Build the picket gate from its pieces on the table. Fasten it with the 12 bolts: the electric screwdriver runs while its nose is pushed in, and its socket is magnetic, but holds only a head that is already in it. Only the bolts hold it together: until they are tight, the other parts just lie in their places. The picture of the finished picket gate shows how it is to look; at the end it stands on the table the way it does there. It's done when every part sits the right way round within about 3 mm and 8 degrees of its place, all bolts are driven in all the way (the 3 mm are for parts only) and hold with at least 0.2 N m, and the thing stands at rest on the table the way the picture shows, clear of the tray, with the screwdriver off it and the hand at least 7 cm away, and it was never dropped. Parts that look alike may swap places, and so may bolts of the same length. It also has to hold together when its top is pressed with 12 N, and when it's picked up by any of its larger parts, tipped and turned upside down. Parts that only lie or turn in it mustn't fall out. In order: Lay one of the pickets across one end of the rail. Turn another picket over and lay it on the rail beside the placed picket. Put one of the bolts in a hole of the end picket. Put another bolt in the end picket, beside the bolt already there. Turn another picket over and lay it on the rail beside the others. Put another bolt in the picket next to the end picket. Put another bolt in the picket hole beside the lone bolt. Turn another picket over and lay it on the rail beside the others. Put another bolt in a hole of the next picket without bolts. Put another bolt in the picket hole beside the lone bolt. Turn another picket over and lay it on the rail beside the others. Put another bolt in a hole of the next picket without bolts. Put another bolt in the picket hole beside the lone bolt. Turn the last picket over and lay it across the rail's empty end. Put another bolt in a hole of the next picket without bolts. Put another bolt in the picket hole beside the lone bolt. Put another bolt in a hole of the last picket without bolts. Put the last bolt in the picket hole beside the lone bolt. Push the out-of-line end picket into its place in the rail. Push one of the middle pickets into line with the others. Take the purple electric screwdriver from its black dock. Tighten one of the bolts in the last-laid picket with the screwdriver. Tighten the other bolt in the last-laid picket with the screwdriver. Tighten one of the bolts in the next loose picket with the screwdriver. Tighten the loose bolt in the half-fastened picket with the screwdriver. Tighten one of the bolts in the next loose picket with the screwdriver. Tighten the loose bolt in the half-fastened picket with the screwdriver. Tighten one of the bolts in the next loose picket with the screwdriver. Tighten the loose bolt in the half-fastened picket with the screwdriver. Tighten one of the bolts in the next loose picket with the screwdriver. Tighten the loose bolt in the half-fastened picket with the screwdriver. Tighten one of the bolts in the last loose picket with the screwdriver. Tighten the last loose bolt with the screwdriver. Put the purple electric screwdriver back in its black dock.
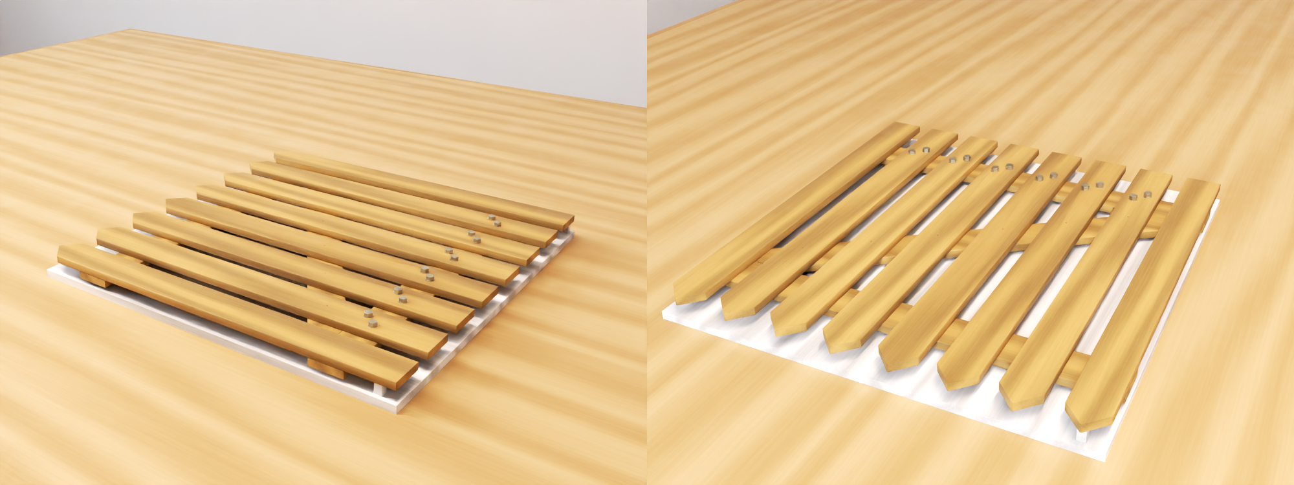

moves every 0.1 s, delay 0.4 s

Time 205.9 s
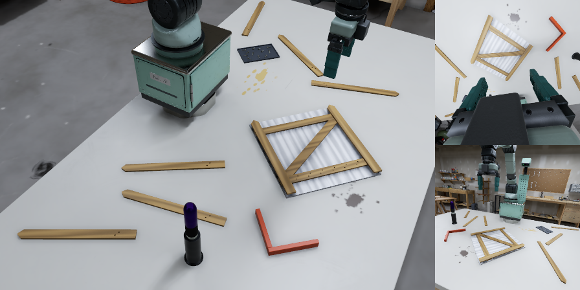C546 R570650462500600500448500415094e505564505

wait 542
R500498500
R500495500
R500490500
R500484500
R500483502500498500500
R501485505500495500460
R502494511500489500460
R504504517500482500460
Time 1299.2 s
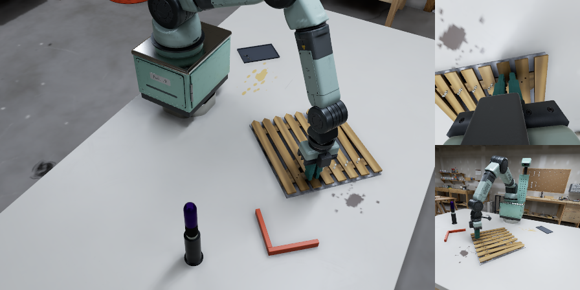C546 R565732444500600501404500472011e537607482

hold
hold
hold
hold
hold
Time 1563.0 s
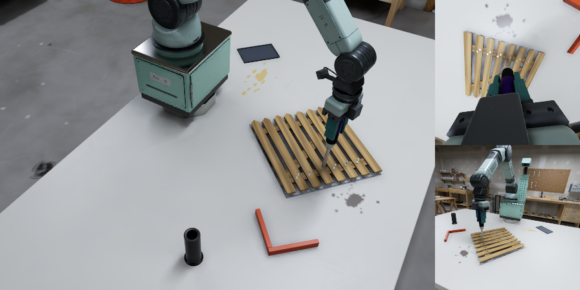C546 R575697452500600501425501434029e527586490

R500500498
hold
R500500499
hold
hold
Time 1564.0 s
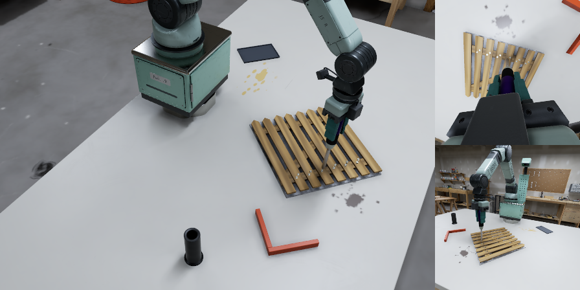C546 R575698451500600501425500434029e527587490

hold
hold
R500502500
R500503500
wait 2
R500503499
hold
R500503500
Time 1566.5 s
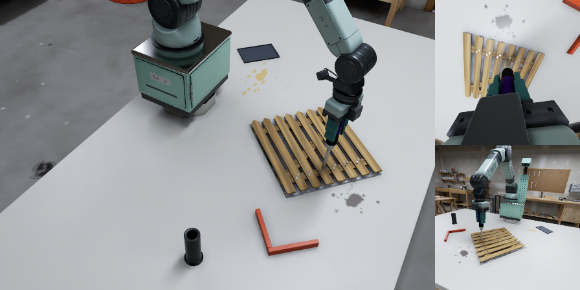C546 R575698451499600501425500434029e528587490

hold
hold
hold
hold
hold
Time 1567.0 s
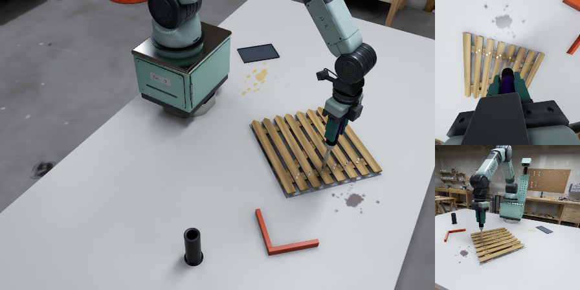C546 R575698451499600501425500434029e528587490

hold
hold
hold
hold
hold
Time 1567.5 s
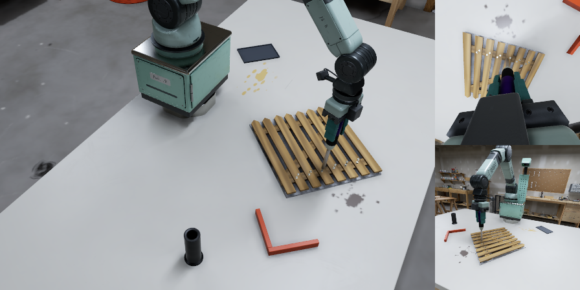C546 R575698451499600501425500434029e528587490

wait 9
R500503500
R500504500
R500505500
R500505499
R500505499
R500505500
R500505500
R500505500
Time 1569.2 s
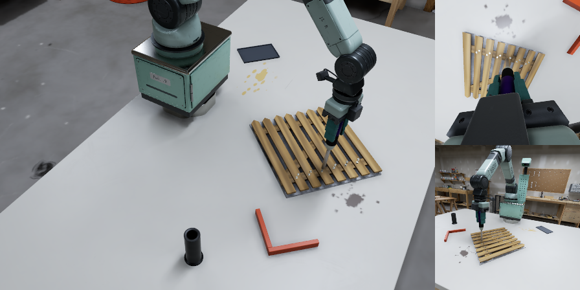C546 R575699451499600501425500434029e528587490

hold
R500505500
hold
R500506500
hold
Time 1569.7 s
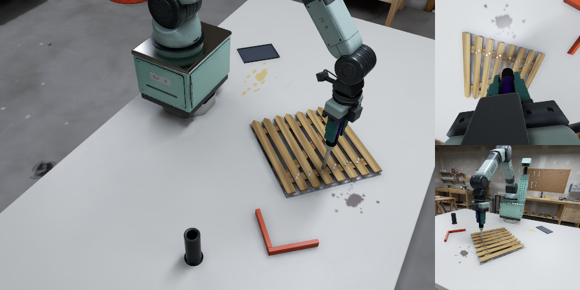C546 R575699451499600501425500434029e528588490

hold
R500505500
hold
hold
R500505500
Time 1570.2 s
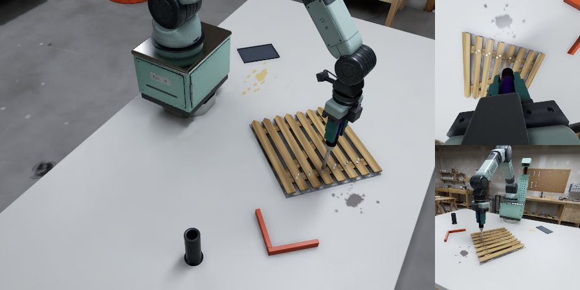C546 R575699451499600501425500434029e528588490

R500506500
hold
hold
hold
hold
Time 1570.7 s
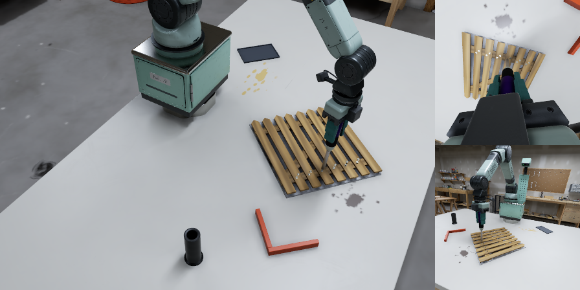C546 R575700451499600501425500434029e528588490

hold
hold
hold
hold
hold
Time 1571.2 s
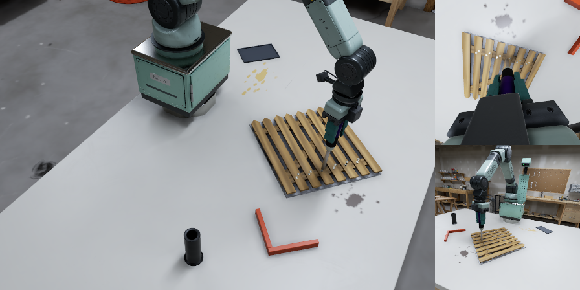C546 R575700451499600501425500434029e528588490

hold
hold
hold
hold
hold
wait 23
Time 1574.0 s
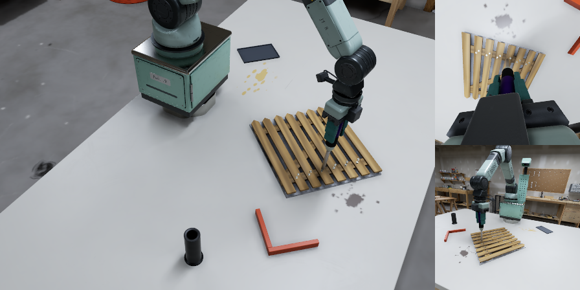C546 R575700451499600501425500434029e528588490

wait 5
R500502500
R500501500
R500501500
R500499500
R500491500
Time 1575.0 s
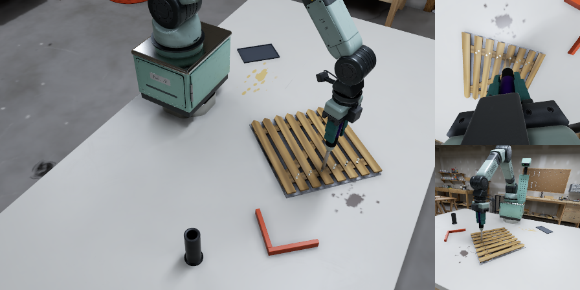C546 R575700451499600501425500434029e528588490

R499487499
R498489496
R497496494
R496500494
R496501495
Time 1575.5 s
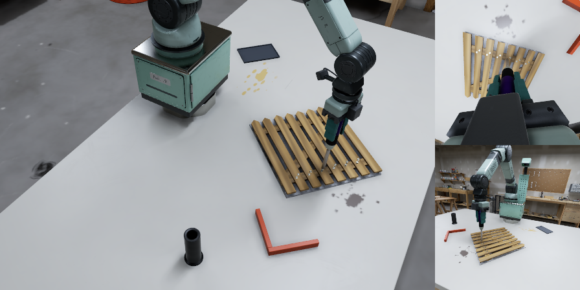C546 R575696451500600500425500434029e527586491

R498501497499500499500
R499501498
R500500499500500500500
hold
hold
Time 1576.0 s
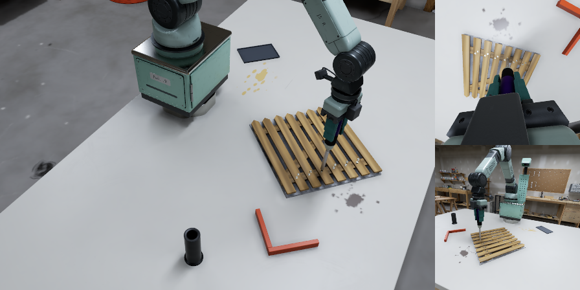C546 R573696448500600500425500434029e526586490

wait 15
R500499501
hold
hold
hold
hold
hold
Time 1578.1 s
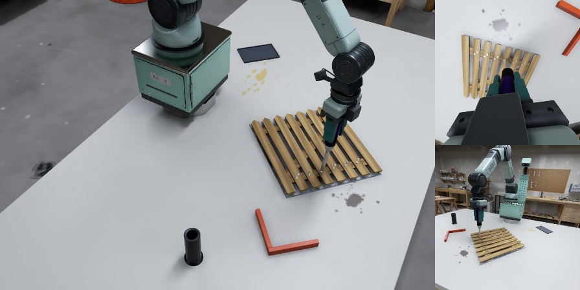C546 R573696448500600500425500434029e526586489

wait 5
R500500500
R500502500
R500504500
R500504500
R500504500
hold
R500503500
hold
hold
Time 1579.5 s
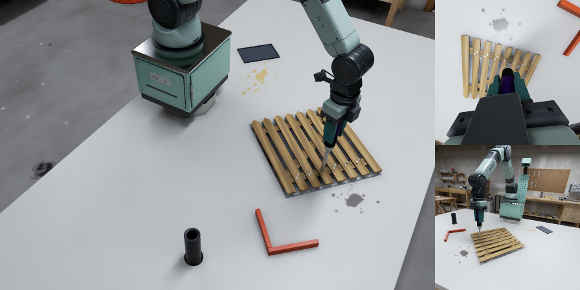C546 R573698448500600500425500434029e526586489

R499503501
hold
R500503501
hold
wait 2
R500504500
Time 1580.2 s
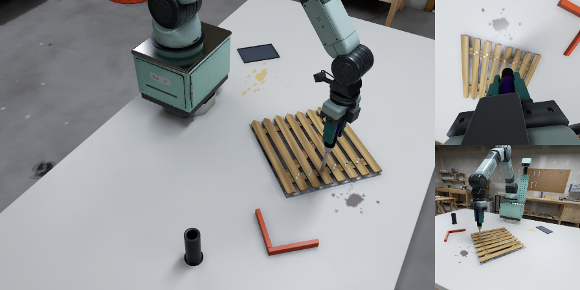C546 R573698448500600500425500434029e526586489

hold
R500503500
hold
hold
hold
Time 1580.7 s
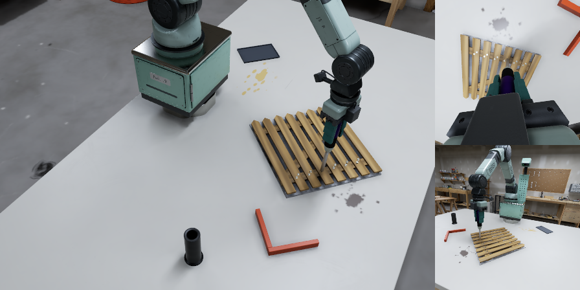C546 R574698449500600500425500434029e527587489

hold
R500504500
hold
hold
hold
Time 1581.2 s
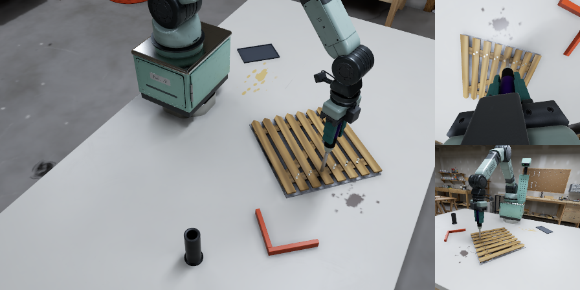C546 R574698449500600500425500434029e527587489

hold
hold
hold
hold
hold
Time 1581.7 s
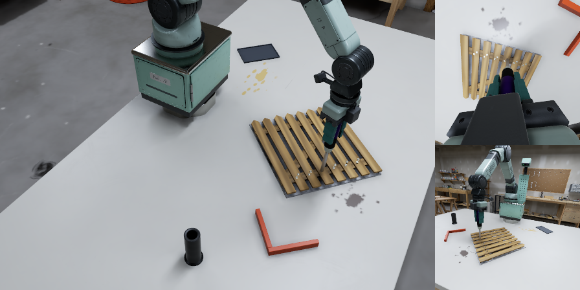C546 R574698449500600500425500434029e527587489

hold
hold
R500503501
R500505501
hold
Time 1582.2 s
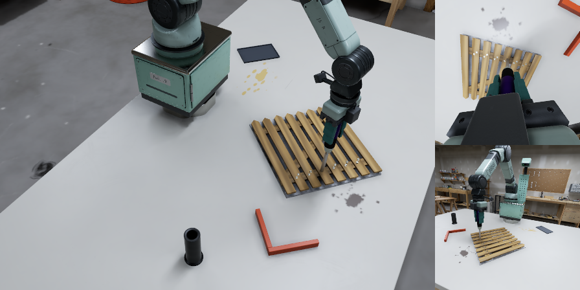C546 R574699449500600500425500434029e527587489

R500505500
hold
R499505500
hold
R500505500
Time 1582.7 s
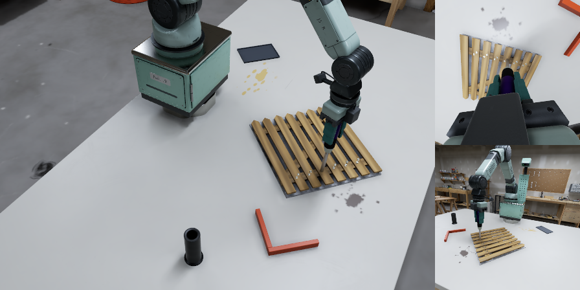C546 R574699449500600500425500434029e527587489

R500505501
hold
R499505500
R500506500
hold
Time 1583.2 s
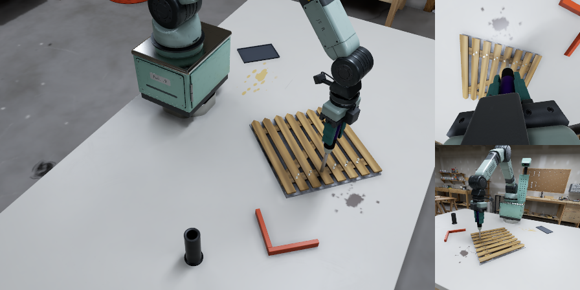C546 R574699448500600500425500434029e527587489

hold
hold
hold
hold
hold
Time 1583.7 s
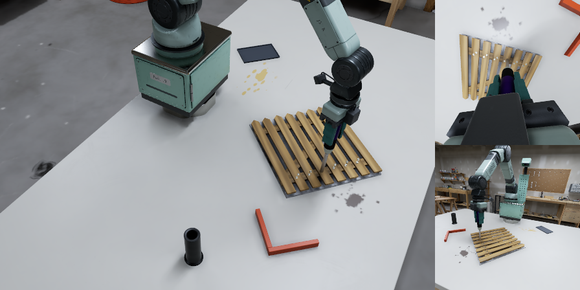C546 R574700449500600500425500434029e527588489

hold
hold
hold
R499506501
hold
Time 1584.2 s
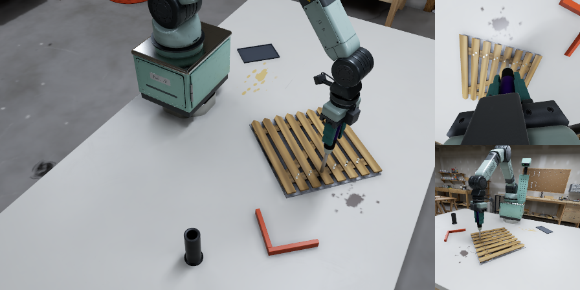C546 R574700449500600500425500434029e527588489

hold
R500505500
hold
hold
hold
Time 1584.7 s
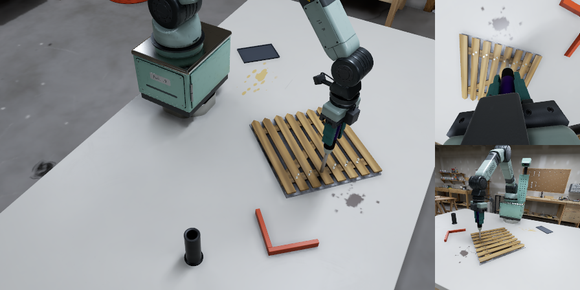C546 R574700449500600500425500434029e527587489

hold
hold
hold
hold
hold
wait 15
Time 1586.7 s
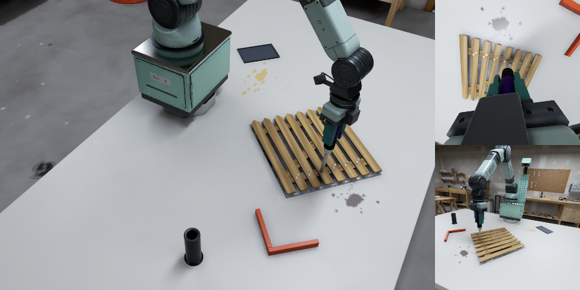C546 R574700449500600500425500434029e527588489

hold
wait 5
R500504500
R500501500
hold
R500501500
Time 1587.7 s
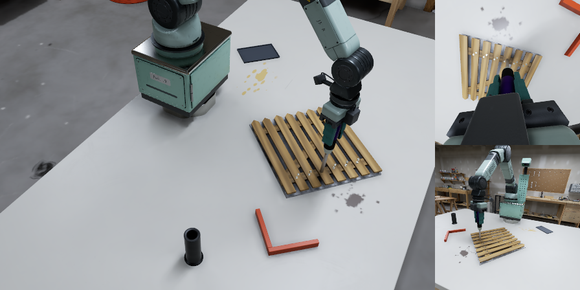C546 R574700449500600500425500434029e527588489

R500496500
R500488501
R503488502
R507493504
R514498507
R521499510
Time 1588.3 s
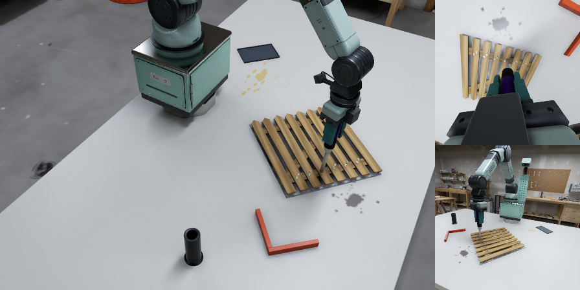C546 R574698449500600500425500434029e526586489

R522499511
R518501509
R511502506
R505502503
hold
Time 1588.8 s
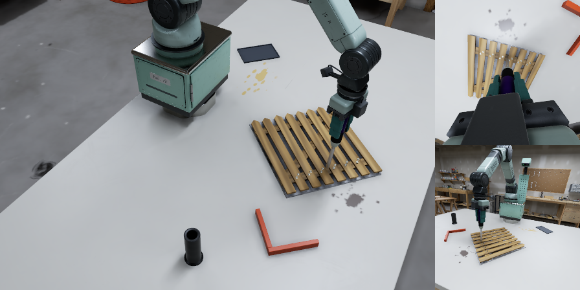C546 R580696452500600500425500434029e530588492

hold
hold
hold
hold
hold
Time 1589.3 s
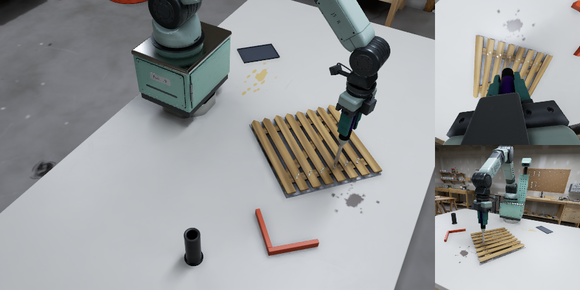C546 R584697454500600500425500434029e531589493

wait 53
R500501500
R500503500
R500504500
R500504500
R500503500
R500504500
hold
hold
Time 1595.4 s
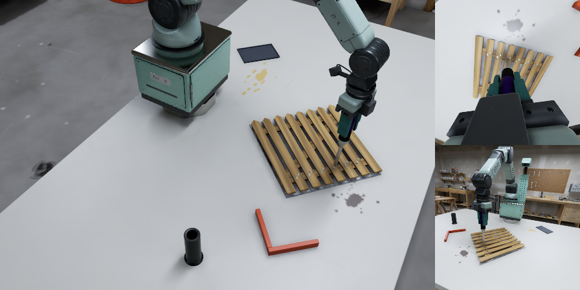C546 R584698454500600500425500434029e532590493

hold
R500503500
hold
hold
R500504500
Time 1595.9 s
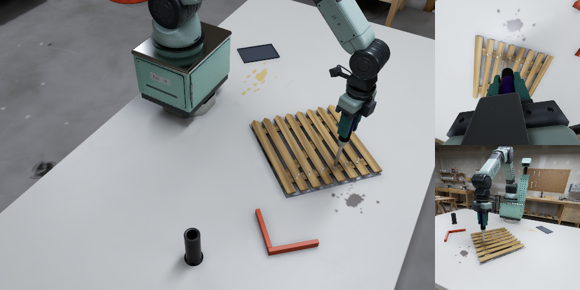C546 R584698454500600500425500434029e532590492

hold
hold
hold
hold
hold
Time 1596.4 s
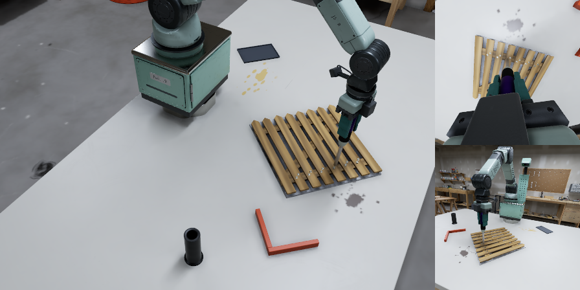C546 R585698454500600500425500434029e532590492

hold
hold
hold
hold
R500504500
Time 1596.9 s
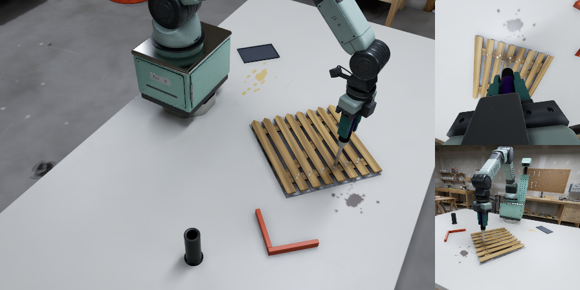C546 R585698454500600500425500434029e532591492

hold
hold
hold
hold
hold
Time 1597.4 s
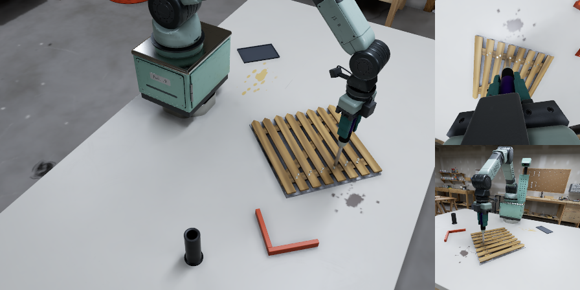C546 R585699454500600500425500434029e532591492

hold
hold
hold
hold
hold
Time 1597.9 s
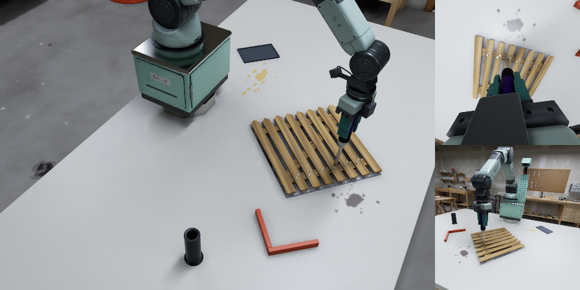C546 R585699454500600500425500434029e532591492

hold
hold
hold
hold
hold
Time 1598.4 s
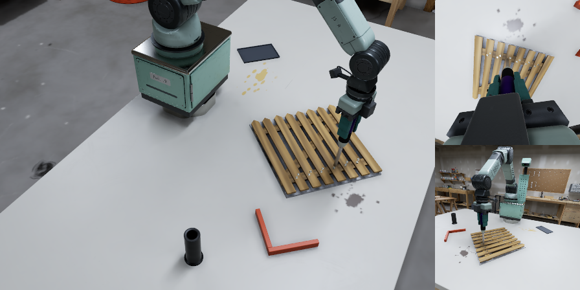C546 R585699454500600500425500434029e532591492

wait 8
R500503500
R500504500
R500505500
hold
R499505501
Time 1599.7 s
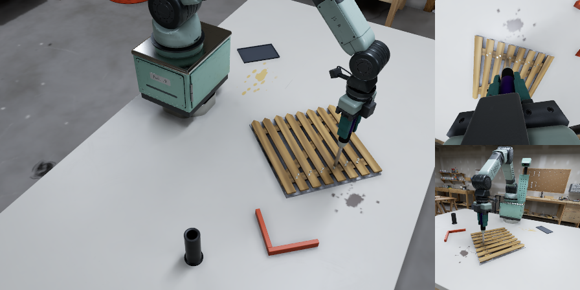C546 R585699454500600500425500434029e532591492

hold
R500505500
hold
R500505500
hold
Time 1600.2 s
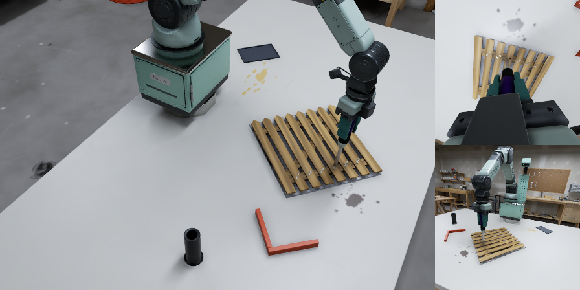C546 R584700454500600500425500434029e532591492

hold
R499506500
hold
hold
R500506501500501500500
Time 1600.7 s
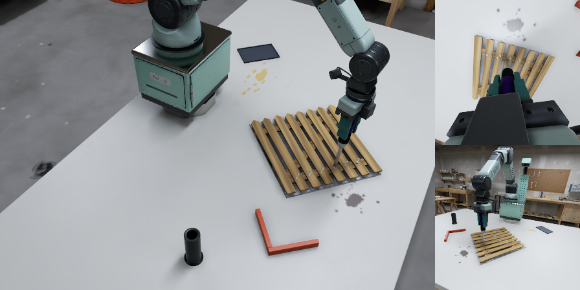C546 R585700454500600500425500434029e533591492

hold
hold
hold
hold
hold
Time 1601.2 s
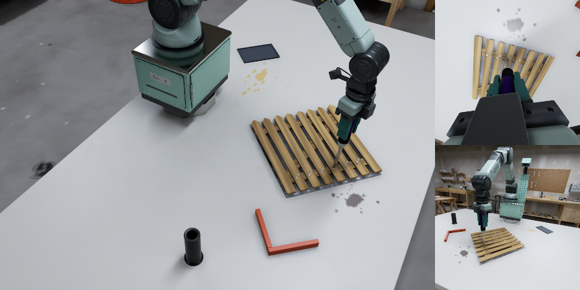C546 R585700454500600500425500434029e533591492

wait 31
R499504500
R499501501
hold
R500502501
R499496500
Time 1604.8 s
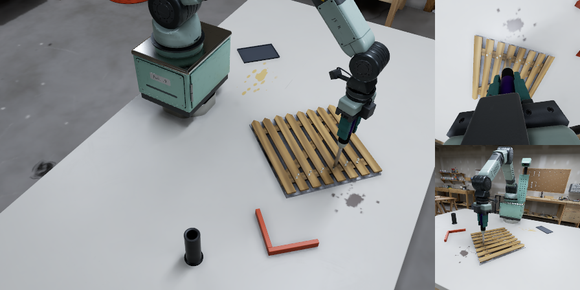C546 R585700454500600500425500434029e533591492

R499488500
R497487498
R496493493
R496500492
R497502494
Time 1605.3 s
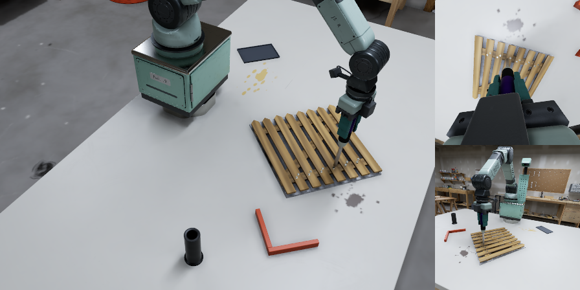C546 R584698454500600500425500434029e532591492

hold
hold
hold
hold
hold
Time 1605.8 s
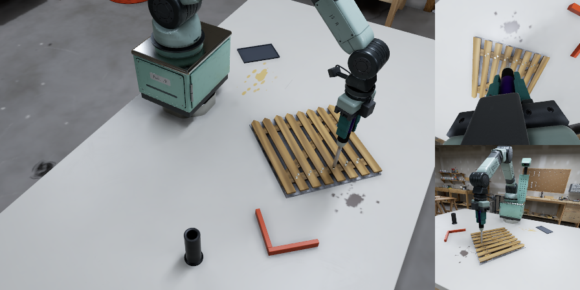C546 R583696451500600500425500434029e530589491

hold
hold
hold
hold
hold
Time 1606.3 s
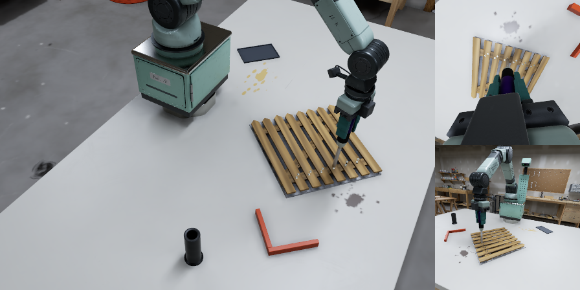C546 R583696451500600500425500434029e530589491

hold
hold
hold
hold
hold
